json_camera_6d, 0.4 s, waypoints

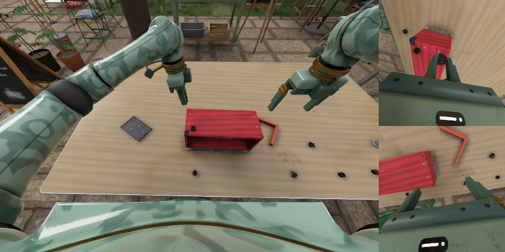R 331 -63 415, 0 54 84, 100 0 0, 110. L -20 -104 493, 20 63 75, 6 -77 63, 21. Base. Head 0 57. Camera 585, 0 -54 -84
{"right": {"position": [0.331, -0.063, 0.415], "rotation": [0.000, -0.839, 0.544, 1.000, -0.001, -0.001], "gripper": 0.110}, "left": {"position": [-0.020, -0.104, 0.493], "rotation": [-0.978, 0.078, 0.192, 0.062, -0.774, 0.631], "gripper": 0.021}, "base": [0.000, 0.000, 0.000], "head": [0.000, 0.996]}

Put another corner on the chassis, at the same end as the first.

{"right": {"position": [0.330, -0.063, 0.414], "rotation": [0.000, -0.840, 0.543, 1.000, -0.001, -0.002], "gripper": 0.110}, "left": {"position": [-0.021, -0.104, 0.493], "rotation": [-0.979, 0.074, 0.191, 0.064, -0.774, 0.630], "gripper": 0.020}, "base": [0.012, -0.010, 0.000], "head": [0.001, 0.996]}
